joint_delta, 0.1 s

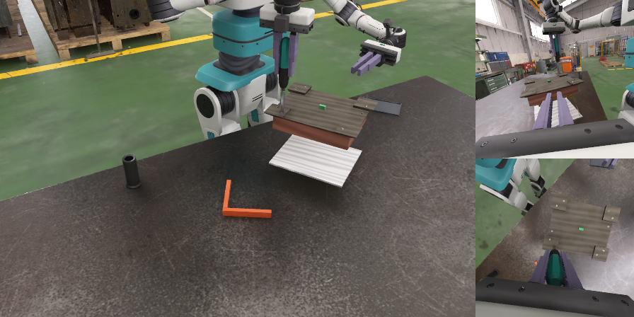R joints 104 61 -86 110 -75 100 -57, 409 -275 325, -1 6 -100, 95 30 1, 27. L joints 26 42 -35 90 -51 66 -85, 448 70 222, -1 -99 -14, -100 1 0, 13. Torso joints 409. Base. Camera 1045 -1125 802, -56 58 -59, 72 69 0

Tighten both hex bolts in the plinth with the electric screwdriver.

R502509499512496492663473 L500500500500500500501500 B500500500
